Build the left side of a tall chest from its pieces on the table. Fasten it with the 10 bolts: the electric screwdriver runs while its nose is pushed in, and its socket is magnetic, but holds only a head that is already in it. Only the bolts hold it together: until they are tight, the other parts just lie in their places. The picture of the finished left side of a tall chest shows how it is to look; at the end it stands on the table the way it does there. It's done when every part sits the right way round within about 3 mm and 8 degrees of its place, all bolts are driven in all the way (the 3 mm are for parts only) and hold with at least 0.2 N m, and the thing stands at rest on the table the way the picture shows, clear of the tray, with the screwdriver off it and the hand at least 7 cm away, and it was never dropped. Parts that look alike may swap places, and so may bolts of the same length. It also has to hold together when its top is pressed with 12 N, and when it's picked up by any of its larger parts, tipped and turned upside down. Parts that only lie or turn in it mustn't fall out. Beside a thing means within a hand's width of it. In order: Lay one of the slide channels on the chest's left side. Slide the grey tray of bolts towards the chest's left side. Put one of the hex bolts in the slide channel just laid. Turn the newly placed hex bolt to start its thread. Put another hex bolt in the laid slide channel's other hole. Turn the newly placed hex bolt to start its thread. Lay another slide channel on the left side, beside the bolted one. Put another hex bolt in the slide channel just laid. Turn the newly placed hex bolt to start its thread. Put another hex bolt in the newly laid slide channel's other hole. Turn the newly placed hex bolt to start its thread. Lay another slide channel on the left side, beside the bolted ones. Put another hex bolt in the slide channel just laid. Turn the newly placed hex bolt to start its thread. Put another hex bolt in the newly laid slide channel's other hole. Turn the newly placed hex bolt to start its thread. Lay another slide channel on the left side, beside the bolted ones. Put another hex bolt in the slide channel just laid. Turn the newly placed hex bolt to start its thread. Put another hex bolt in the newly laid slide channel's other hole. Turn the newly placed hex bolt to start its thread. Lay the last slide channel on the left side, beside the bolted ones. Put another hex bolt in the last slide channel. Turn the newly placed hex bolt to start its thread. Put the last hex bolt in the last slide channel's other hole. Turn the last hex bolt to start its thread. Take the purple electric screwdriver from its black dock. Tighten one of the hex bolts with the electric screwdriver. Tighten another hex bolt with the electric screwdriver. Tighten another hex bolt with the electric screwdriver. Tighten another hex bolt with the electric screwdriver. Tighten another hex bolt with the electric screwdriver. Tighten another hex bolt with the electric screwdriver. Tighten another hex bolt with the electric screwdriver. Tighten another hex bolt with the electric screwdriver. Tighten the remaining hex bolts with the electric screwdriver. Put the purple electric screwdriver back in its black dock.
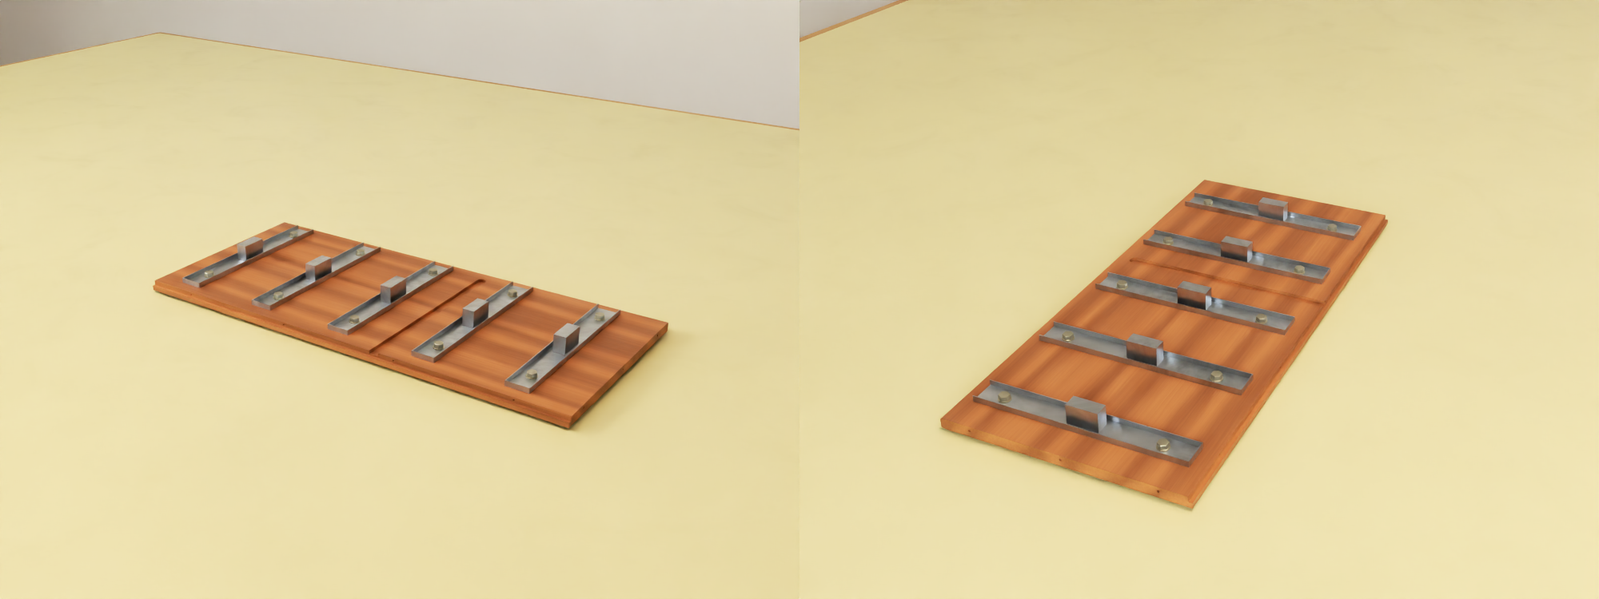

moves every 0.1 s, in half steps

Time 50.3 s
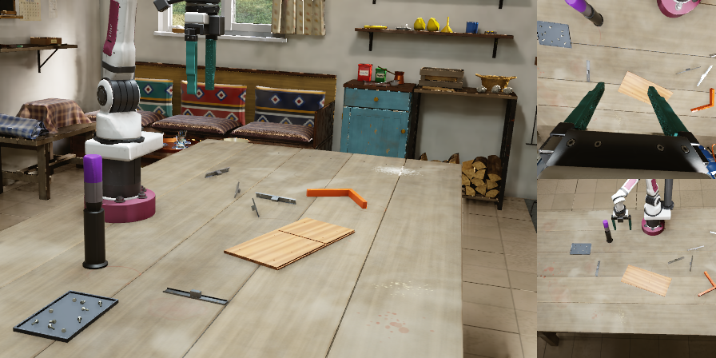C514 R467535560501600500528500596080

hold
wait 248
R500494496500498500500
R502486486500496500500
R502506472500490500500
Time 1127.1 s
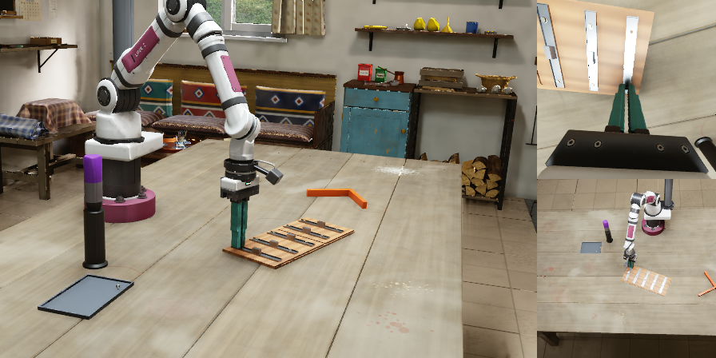C514 R487615563499600499441498420004

hold
hold
hold
hold
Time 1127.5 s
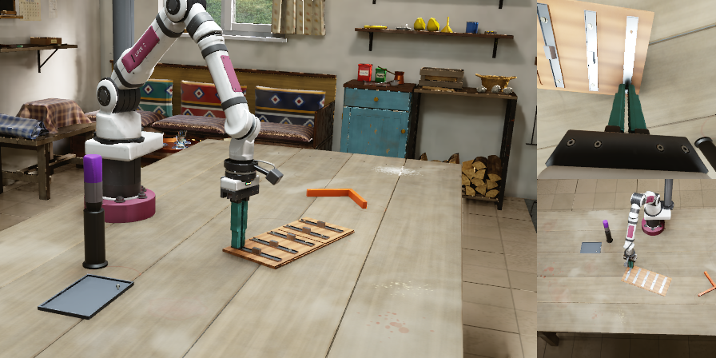C514 R487615563499600499441498420004

hold
hold
hold
hold
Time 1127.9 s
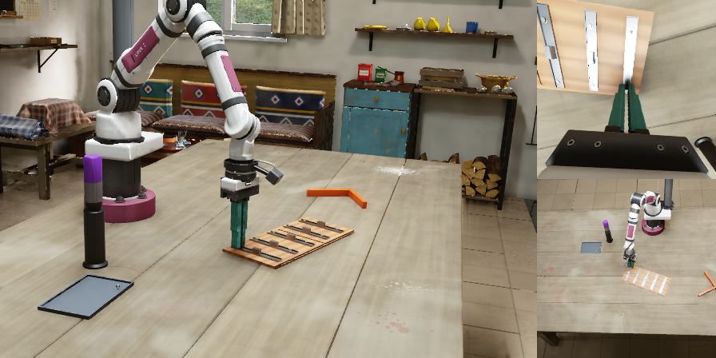C514 R487615563499600499441498420004

hold
hold
hold
hold
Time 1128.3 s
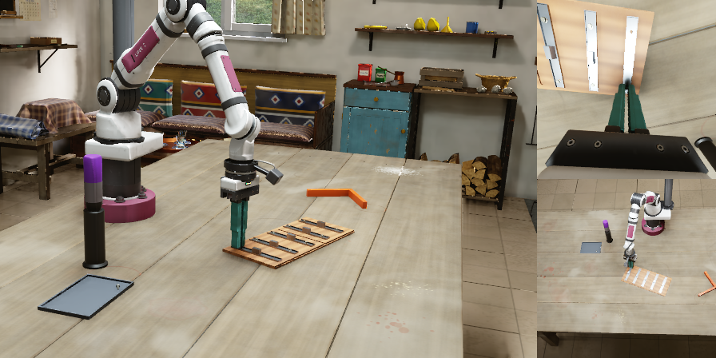C514 R487615563499600499441498420004

hold
hold
hold
hold
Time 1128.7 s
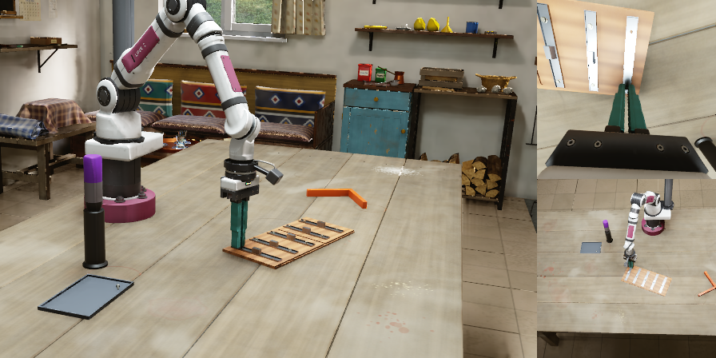C514 R487615563499600499441498420004

hold
hold
hold
hold
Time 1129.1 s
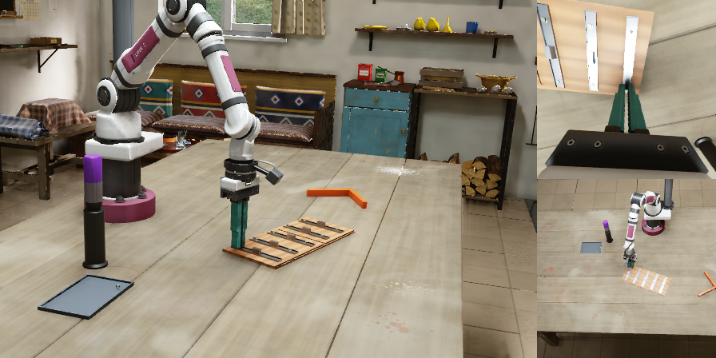C514 R487615563499600499441498420004

hold
hold
hold
hold
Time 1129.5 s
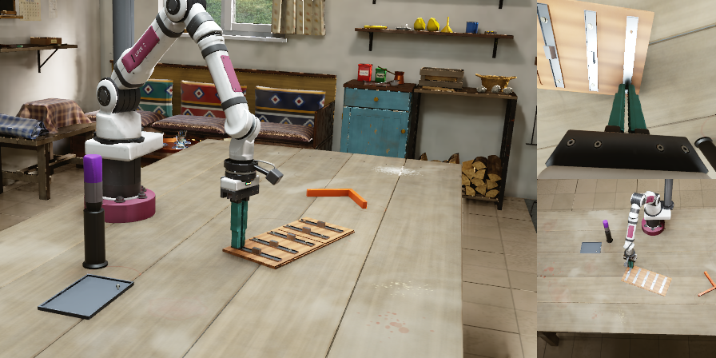C514 R487615563499600499441499420004

hold
hold
hold
hold
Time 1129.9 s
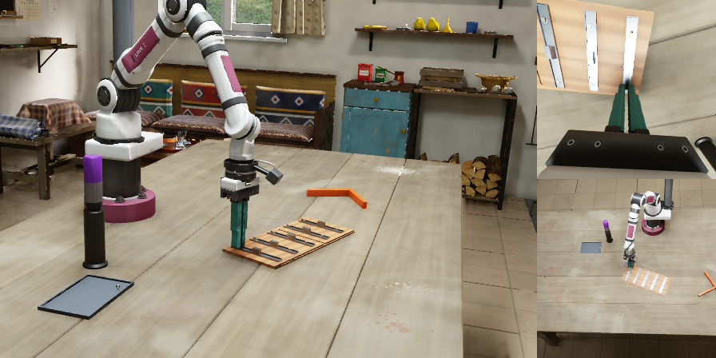C514 R487615563499600499441499420004

hold
hold
hold
hold
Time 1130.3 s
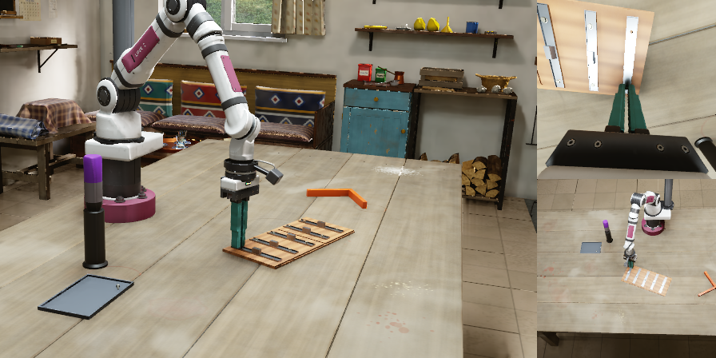C514 R487615563499600499441499420004

hold
hold
hold
hold
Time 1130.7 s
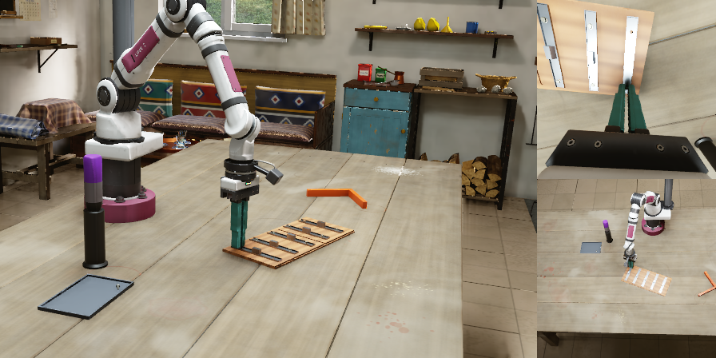C514 R487615563499600499441499420004

hold
hold
hold
hold
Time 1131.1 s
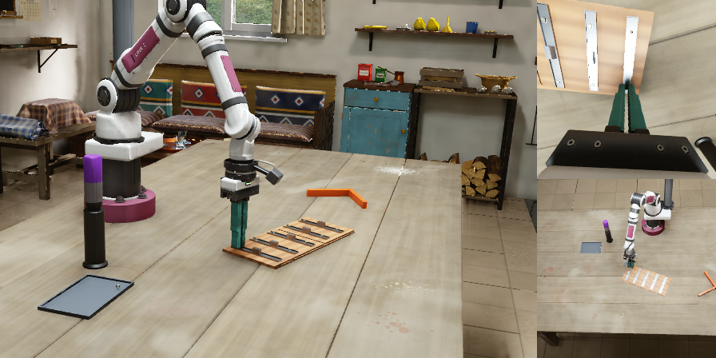C514 R487615563499600499441499420004

hold
hold
hold
hold
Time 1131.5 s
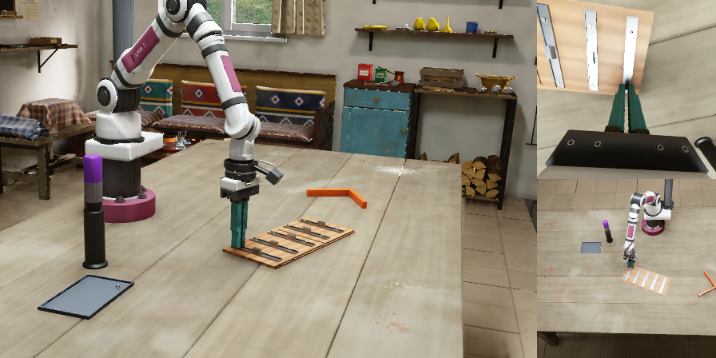C514 R487615563499600499441499420004

hold
hold
hold
hold
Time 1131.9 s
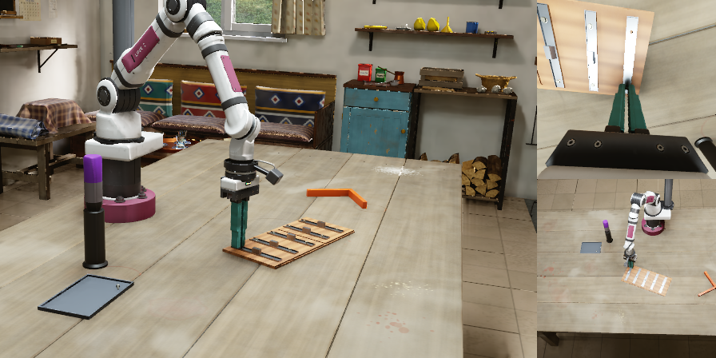C514 R487615563499600499441499420004

hold
hold
hold
hold
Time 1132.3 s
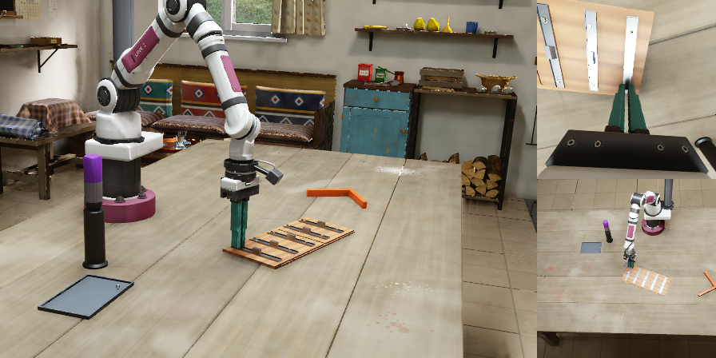C514 R487615563499600499441499420004

hold
hold
hold
hold
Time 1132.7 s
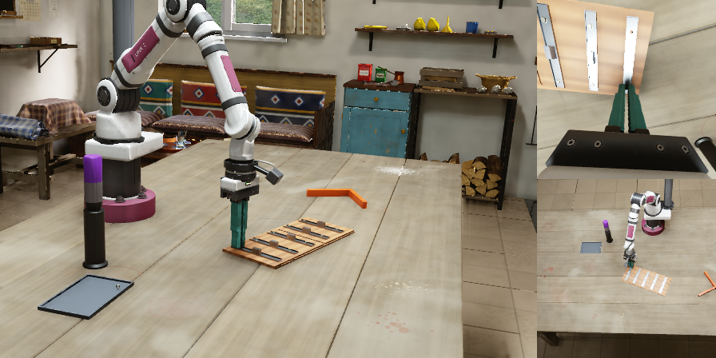C514 R487615563499600499441499420004

hold
hold
hold
hold
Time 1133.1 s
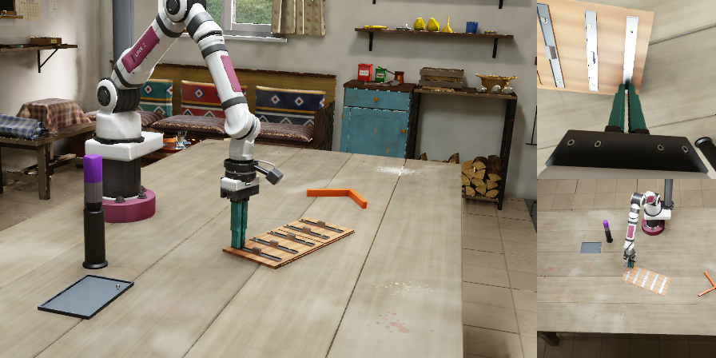C514 R487615563499600499441499420004

hold
R500500500
R500502500
hold
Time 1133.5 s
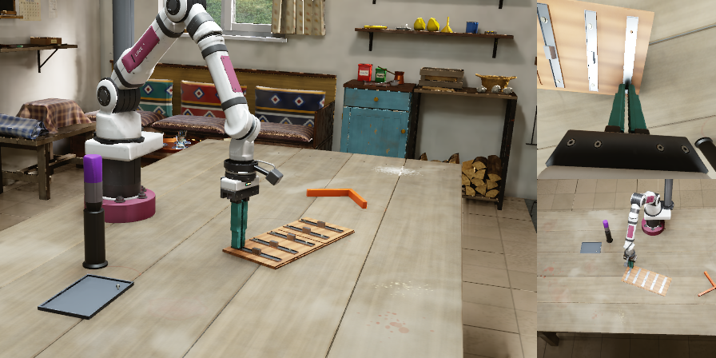C514 R487616563500600499441499420004

R500500500500500500518
hold
hold
hold
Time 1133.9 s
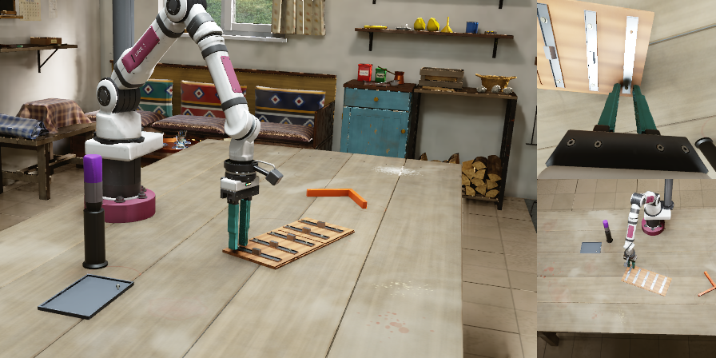C514 R487616563500600499441499420022

hold
R494488492
R484472481500498500500
R469468462500496500500
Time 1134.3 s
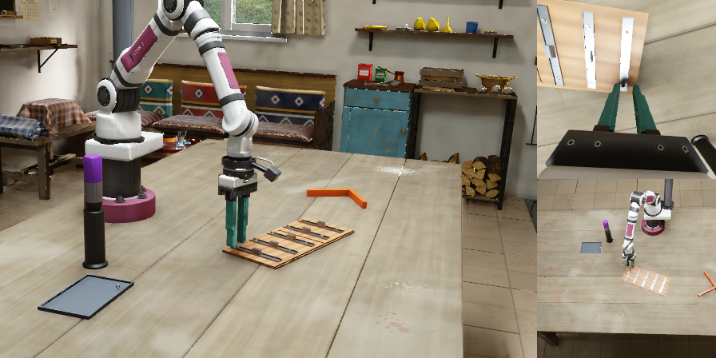C514 R486613561500600499441499419022

R457472441500494500500
R447476426500492500500
R441478418501490502500
R434480414499490503500
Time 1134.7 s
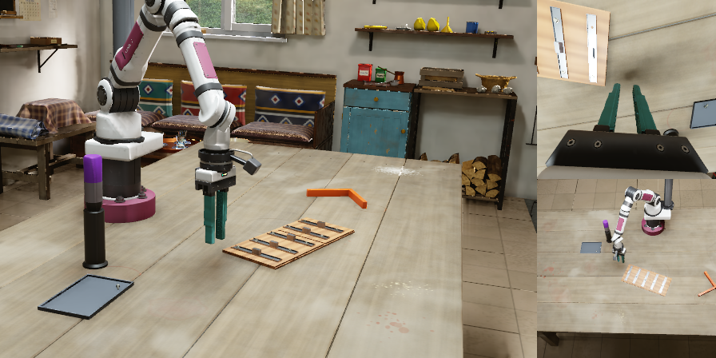C514 R474607546500600500446500416022

R434484414498490501500
R433486417498488501500
R433486420499486503500
R433488424499486503500
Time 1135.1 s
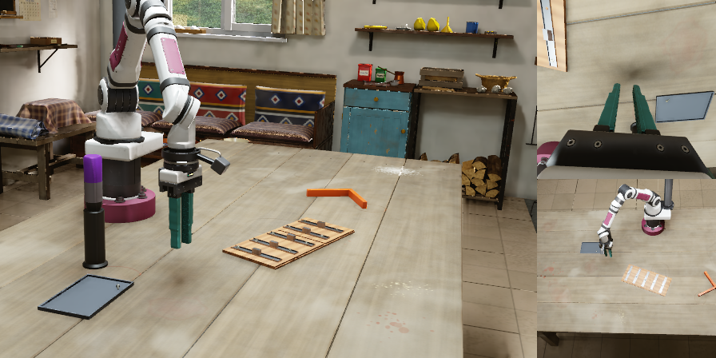C514 R460603528500600500454500411022

R429492426498488501500
R423492432498488501500
R417492437498488501500
R413496443498488501500
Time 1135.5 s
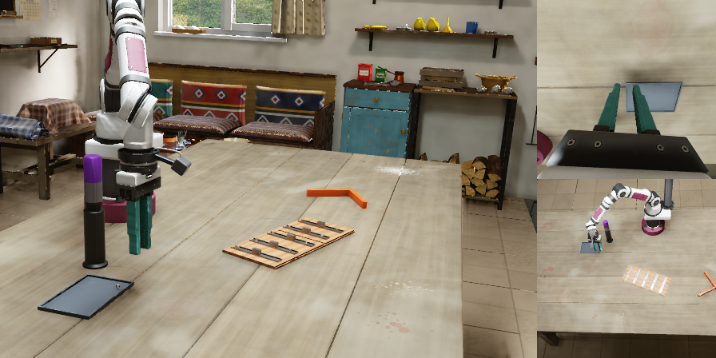C514 R443601514501600500462500407022

R409498449498488501500
R408502464498490501500
R411508480499492503500
R425510489499494503500
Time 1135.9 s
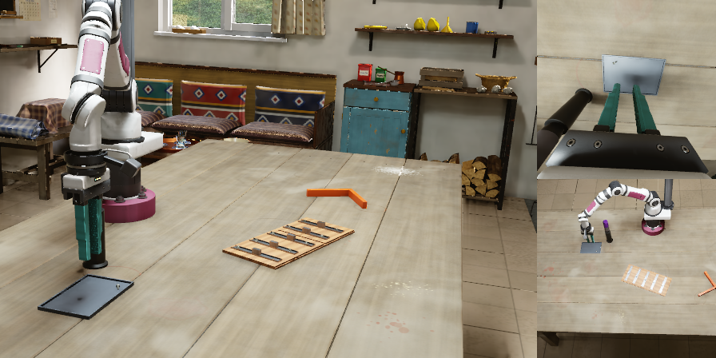C514 R423602506501600500469500405022

R444510495
R466506499498498501500
R487502500
R497500499
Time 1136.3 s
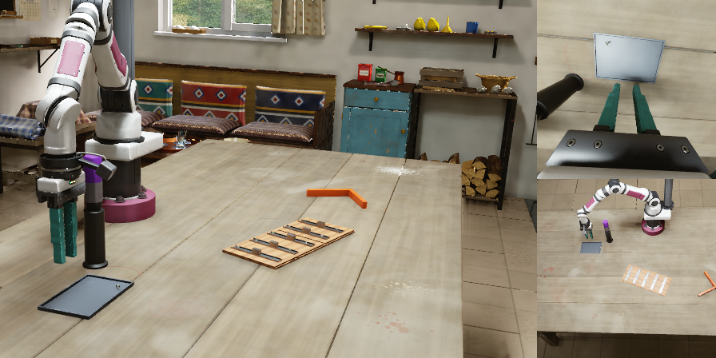C514 R415603505501600499471499404022

hold
hold
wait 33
R500496500
R505480502
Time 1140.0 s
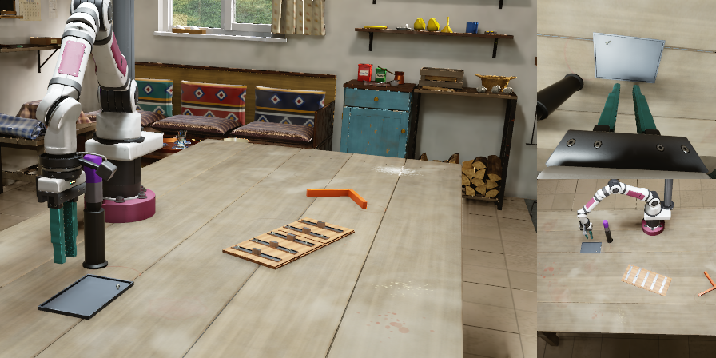C514 R415603505501600499471499404022

R513474504500496500477
R537498511501490502500
R557526516501484502500
R569540517502480499500
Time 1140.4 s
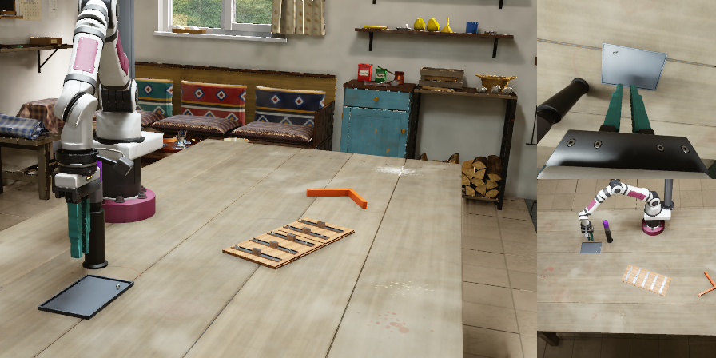C514 R423602507500600499478499402005

R570544514501478497500
R564542512499478498500
R556538512499482498500
R541534511500488500500
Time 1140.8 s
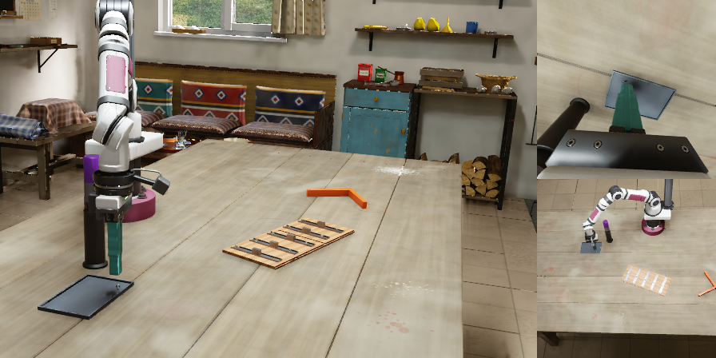C514 R437611510500600500493500400000

R528528506500492500500
R513520504
R504512503
R498508501
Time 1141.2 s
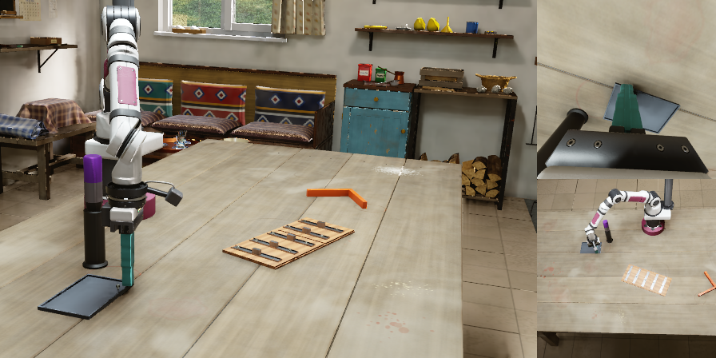C514 R440616511500600500497500400000

R497506499
R496504500
R496500500
R494500501
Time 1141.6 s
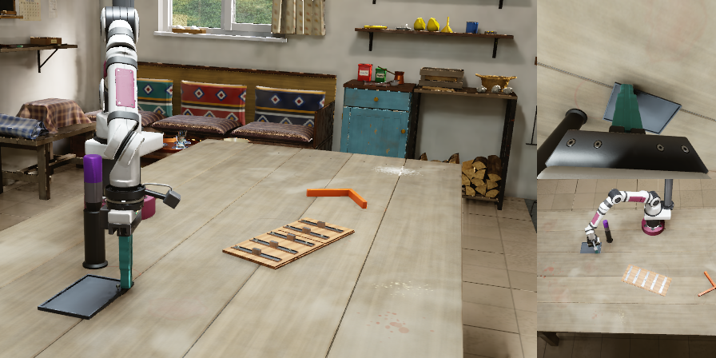C514 R440617511500600500497500400000

R494500501
R496500500
R496500500
R494500501
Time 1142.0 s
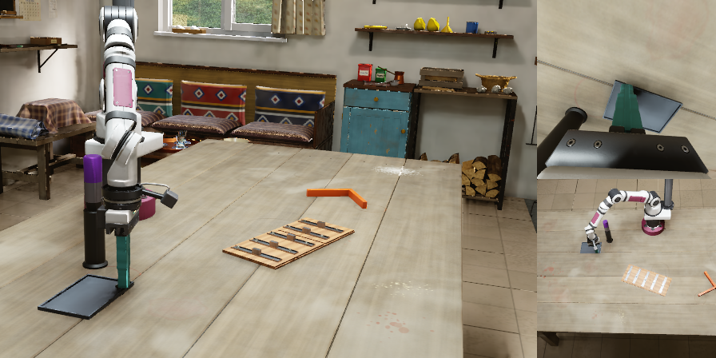C514 R438617511500600500497500400000

R494500501
R495500498
R495502498
hold
